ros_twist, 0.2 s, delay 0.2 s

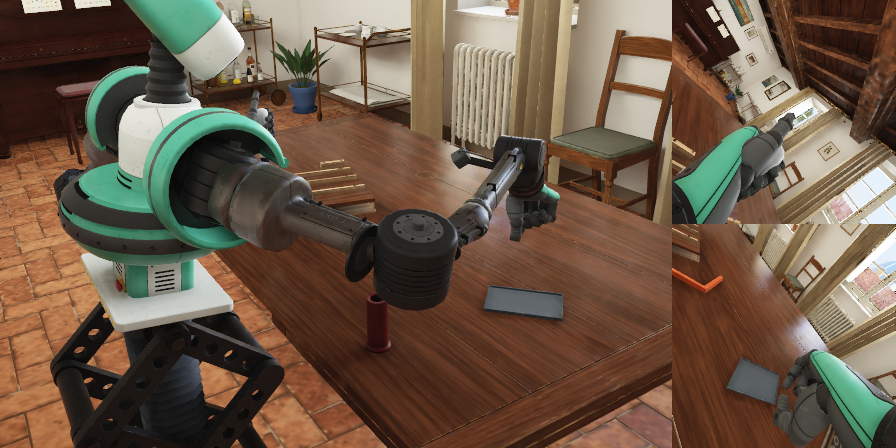R 570 -277 183, 1 0 -100, 87 49 1, 2, tips 18 35 106, 18 59 108, 7 44 75, -10 40 66, -21 39 60. L 465 465 277, 95 -17 25, -15 -98 -11, 0, tips 69 -94 79, 21 -34 76, 5 -28 64, -11 -26 60, -26 -30 66. Base. Camera -230 -1033 706, 44 79 -41, 86 -50 -4

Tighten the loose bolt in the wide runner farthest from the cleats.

right_twist: {linear: {x: 0.000, y: 0.000, z: 0.000}, angular: {x: 0.00, y: 0.00, z: 0.00}}
right_gripper: {position: 0.002}
right_thumb: {thumb_x: 0.000, thumb_y: 0.000, thumb_z: 0.000}
right_index: {index_x: 0.000, index_y: 0.000, index_z: 0.000}
right_middle: {middle_x: 0.000, middle_y: 0.000, middle_z: 0.000}
right_ring: {ring_x: 0.000, ring_y: 0.000, ring_z: 0.000}
right_little: {little_x: 0.000, little_y: 0.000, little_z: 0.000}
left_twist: {linear: {x: -0.002, y: 0.009, z: -0.012}, angular: {x: 0.00, y: 0.00, z: 0.00}}
left_gripper: {position: 0.000}
left_thumb: {thumb_x: 0.000, thumb_y: 0.000, thumb_z: 0.000}
left_index: {index_x: 0.000, index_y: 0.000, index_z: 0.000}
left_middle: {middle_x: 0.000, middle_y: 0.000, middle_z: 0.000}
left_ring: {ring_x: 0.000, ring_y: 0.000, ring_z: 0.000}
left_little: {little_x: 0.000, little_y: 0.000, little_z: 0.000}
cmd_vel: {linear: {x: 0.000, y: 0.000}, angular: {z: 0.00}}
